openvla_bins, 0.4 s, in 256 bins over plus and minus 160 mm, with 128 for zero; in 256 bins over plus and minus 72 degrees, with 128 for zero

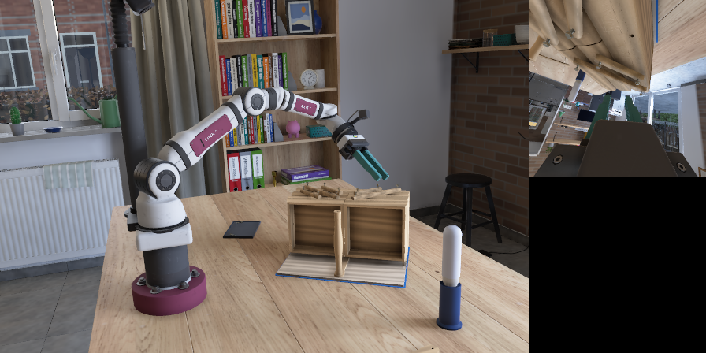R 304 -3 1231, 52 72 -45, 70 -7 71, 26. Camera 523, -6 -97 -23

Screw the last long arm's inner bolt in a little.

112 128 120 143 119 149 83
